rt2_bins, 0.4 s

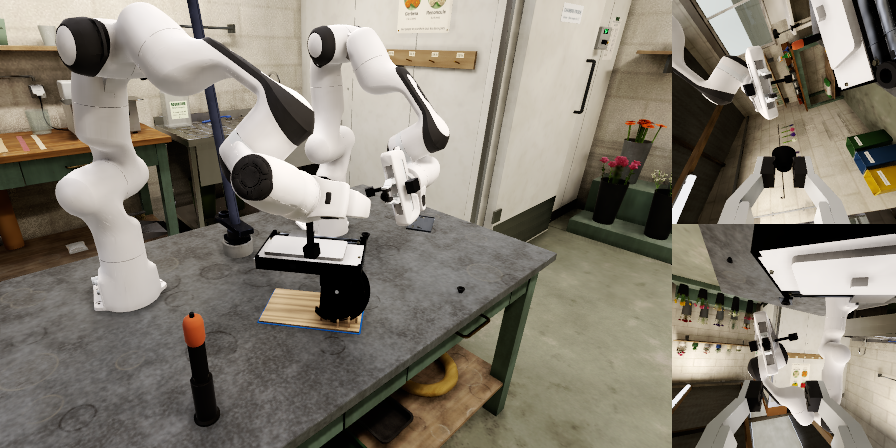R 538 -40 335, -30 82 -48, -91 -40 -12, 37. L 500 178 309, 27 -96 -2, 31 10 -94, 15. Camera 1132 -550 649, -69 60 -41, 65 76 2

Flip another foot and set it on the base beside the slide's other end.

0 121 190 142 181 101 146 137 128 104 148 94 103 149 227
